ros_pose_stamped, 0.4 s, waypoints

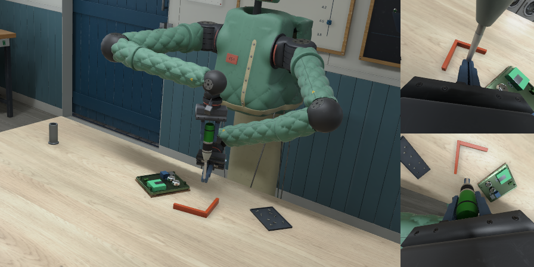R 641 176 254, 0 0 -100, 62 -79 0, 37. L 630 172 81, 82 30 -49, 34 -94 0, 2. Base. Camera 2083 1066 898, -79 -51 -35, -57 82 9
right_pose: {position: {x: 0.6411, y: 0.1760, z: 0.2541}, orientation: {x: 0.945, y: 0.327, z: -0.003, w: 0.001}}
right_gripper: {position: 0.0365}
left_pose: {position: {x: 0.6298, y: 0.1720, z: 0.0813}, orientation: {x: -0.849, y: -0.152, z: -0.499, w: 0.087}}
left_gripper: {position: 0.0015}
base: {forward: 0.0000, left: 0.0000, turn_left: 0.000}

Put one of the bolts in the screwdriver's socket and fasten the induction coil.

right_pose: {position: {x: 0.6413, y: 0.1761, z: 0.2542}, orientation: {x: 1.000, y: 0.027, z: 0.001, w: 0.001}}
right_gripper: {position: 0.0266}
left_pose: {position: {x: 0.6294, y: 0.1720, z: 0.0821}, orientation: {x: -0.848, y: -0.152, z: -0.500, w: 0.087}}
left_gripper: {position: 0.0000}
